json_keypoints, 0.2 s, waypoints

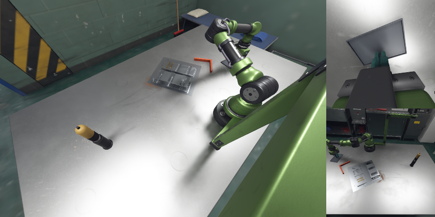R 222 -387 26, 0 0 -100, -95 33 0, 6. Camera 31 455 531, 39 -35 -85, -66 -75 0
{"arm": {"points": [222.2, -387.9, 146.0, 234.4, -391.7, 26.0, 209.8, -383.2, 26.0]}}

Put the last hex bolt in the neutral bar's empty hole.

{"arm": {"points": [221.8, -391.7, 145.4, 232.5, -398.0, 25.4, 211.9, -385.5, 25.4]}}
